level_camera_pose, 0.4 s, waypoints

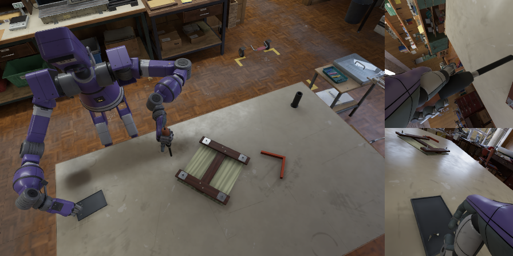R -630 1085 363, 4 98 19, 96 1 -27, 4, tips 18 33 106, 18 61 108, 6 44 74, -10 40 66. L -112 830 556, 82 34 -46, 51 -9 85, 0, tips 65 -96 79, 21 -30 71, 5 -26 64, -11 -25 57. Base. Camera 1119, -4 79 61, 100 5 0
R342771341504598519596501473004t500500500i500500500m500500500r500500500 L472707389582534454551491585000t500500500i500500500m500500500r500500500 B500500500

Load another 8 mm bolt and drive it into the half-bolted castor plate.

Rr500501499 L449703371573534440566491575000t499499501i500500497m500497496r500498496
